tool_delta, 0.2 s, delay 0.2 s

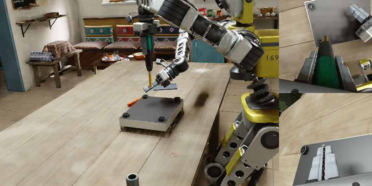R -3 504 1413, -85 49 -21, 5 46 89, 2. L 16 282 1278, 0 100 -1, 73 0 68, 31. Base. Camera 647, -3 34 94, 100 7 0

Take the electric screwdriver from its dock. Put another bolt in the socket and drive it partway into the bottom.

R474456491505513467498 L500500499500500500469 B500500500
